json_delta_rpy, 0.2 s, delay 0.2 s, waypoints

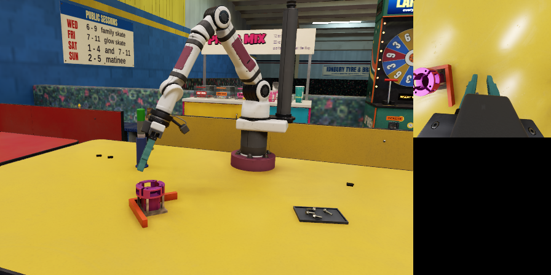R 378 -267 70, 32 -26 -91, -84 -53 -14, 22. Camera 1145 196 340, -93 -31 -20, -32 95 2

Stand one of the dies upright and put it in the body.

{"arm": {"position": {"x": 4.1, "y": 4.5, "z": 4.1}, "rotation": {"roll": 7.0, "pitch": 4.6, "yaw": -15.2}, "grip": 0.21}}
